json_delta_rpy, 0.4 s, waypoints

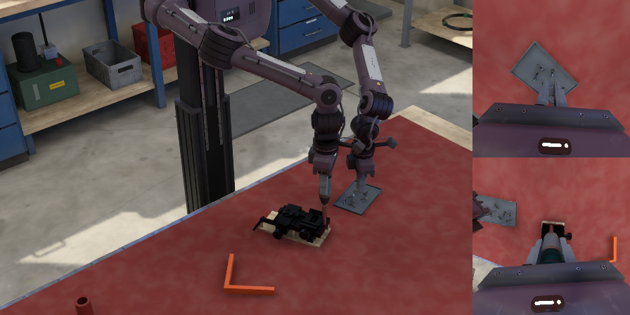R 565 -47 182, 0 1 -100, 57 -82 0, 34. L 512 151 54, 0 0 -100, 85 -53 0, 9. Base. Camera 1619 -1061 1263, -68 47 -56, 59 80 -5

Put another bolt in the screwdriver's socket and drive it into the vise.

{"right": {"position": {"x": -0.9, "y": -1.9, "z": 23.3}, "rotation": {"roll": -0.2, "pitch": 0.1, "yaw": 0.0}, "grip": 0.00}, "left": {"position": {"x": 5.0, "y": 4.7, "z": -33.6}, "rotation": {"roll": -0.4, "pitch": -0.2, "yaw": -1.7}}, "base": {"forward": 0.0, "left": -0.1, "turn_left": 0.0}}
